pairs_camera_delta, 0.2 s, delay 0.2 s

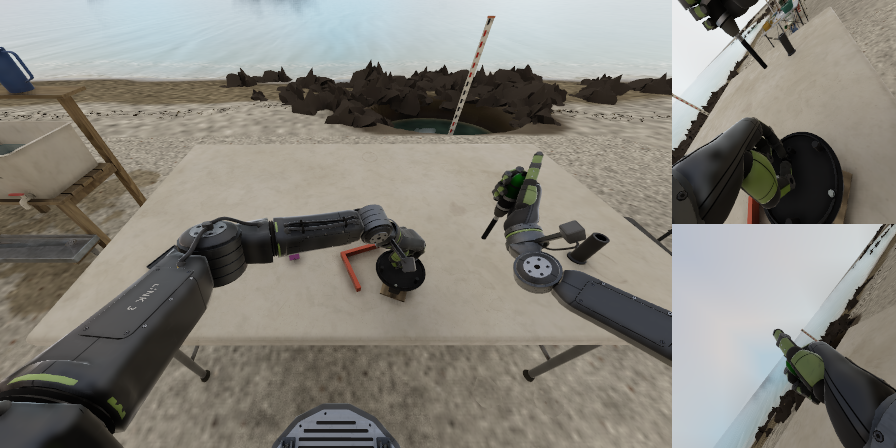R 342 -112 522, -54 -72 43, 84 -51 20, 0, tips 68 94 80, 22 47 83, 6 36 71, -12 35 71, -28 43 74. L 188 107 643, 7 69 73, -90 35 -25, 1, tips 18 -35 107, 18 -56 108, 7 -45 65, -10 -42 58, -21 -41 52. Base. Head 0 45. Camera 594, 0 -71 -71

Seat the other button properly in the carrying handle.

R: position x=+0 y=+0 z=+0 rotation rx=-0.2 ry=+0.1 rz=-0.1 thumb thumb_x=-4 thumb_y=+2 thumb_z=+0 index index_x=+0 index_y=-1 index_z=-2 middle middle_x=+0 middle_y=+2 middle_z=-2 ring ring_x=+0 ring_y=+1 ring_z=-3 little little_x=+0 little_y=+0 little_z=-2 | L: position x=+3 y=-1 z=+0 grip=-1 thumb thumb_x=+1 thumb_y=-4 thumb_z=-2 index index_x=+1 index_y=+4 index_z=-2 middle middle_x=+0 middle_y=+0 middle_z=+0 ring ring_x=+0 ring_y=+1 ring_z=+1 little little_x=+0 little_y=+0 little_z=+0 | base forward=+0 left=+0 turn_left=+0.0
